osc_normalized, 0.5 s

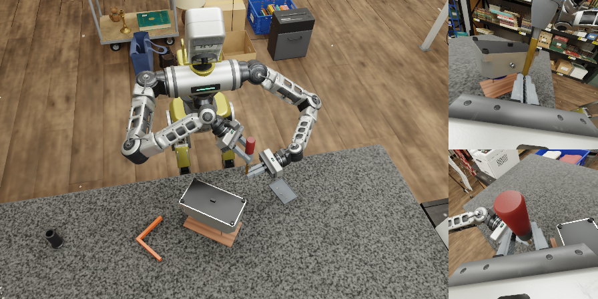R 428 97 328, 48 62 -62, 79 -61 0, 32. L 427 110 190, 21 -96 -16, -98 -21 0, 4. Base. Camera 1125 -171 1316, -59 15 -79, 21 98 3

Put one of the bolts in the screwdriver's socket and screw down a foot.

[0.001, 0.001, 0.070, 0.000, 0.000, 0.000, 1.00, -0.012, 0.064, -0.007, 0.020, 0.000, -0.014, 0.82, 0.000, 0.000, 0.000]
